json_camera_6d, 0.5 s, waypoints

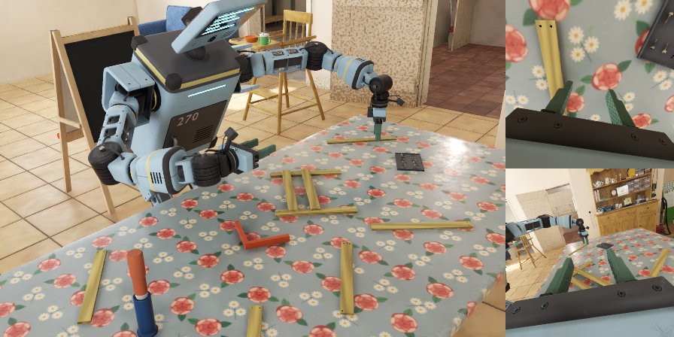R 29 -64 1400, 71 -32 62, 70 28 -66, 58. L 506 -138 2020, 4 91 42, -15 42 -89, 58. Base. Camera 810, -4 -90 -43
{"right": {"position": [0.029, -0.064, 1.400], "rotation": [-0.038, -0.904, -0.426, 0.702, 0.279, -0.656], "gripper": 0.058}, "left": {"position": [0.506, -0.138, 2.020], "rotation": [0.988, 0.026, -0.149, -0.146, 0.422, -0.895], "gripper": 0.058}, "base": [0.000, 0.000, 0.000]}

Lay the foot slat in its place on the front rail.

{"right": {"position": [0.029, -0.064, 1.399], "rotation": [-0.040, -0.905, -0.424, 0.702, 0.276, -0.656], "gripper": 0.058}, "left": {"position": [0.553, -0.157, 2.089], "rotation": [0.997, -0.064, 0.044, 0.067, 0.427, -0.902], "gripper": 0.058}, "base": [0.000, 0.000, 0.000]}
